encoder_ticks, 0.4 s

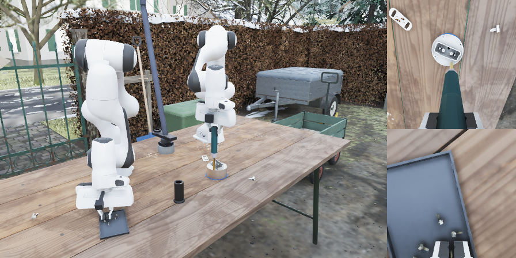R joints -21 27 -16 162 -15 -26 -162, 374 -580 778, 23 -18 -96, -61 -79 0, 5. L joints 39 7 9 123 -1 50 -35, 433 -56 1006, 0 0 -100, 100 10 0, 28. Camera 1232 -954 1387, -69 66 -30, 69 72 0
1814,2354,1862,3890,1879,1756,202,5,2497,2133,2148,3445,2031,2611,1646,28

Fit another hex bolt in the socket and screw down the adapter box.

1815,2355,1861,3893,1881,1752,202,7,2497,2135,2148,3448,2031,2606,1646,0
